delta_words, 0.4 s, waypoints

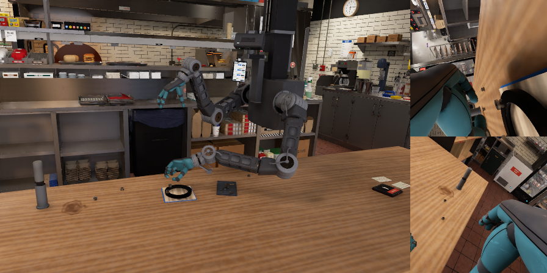R -155 250 1467, 0 100 0, -92 0 -38, 96, tips 15 -12 123, 21 106 124, 4 106 125, -13 107 122. L -148 565 1278, -55 48 -68, 78 0 -63, 13, tips 17 -27 106, 18 -66 107, 6 -44 74, -10 -40 66. Base. Camera 623, 1 27 96, 100 -3 0

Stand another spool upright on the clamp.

R right 0 L up 7t500499500i500500500m499500500r500500500
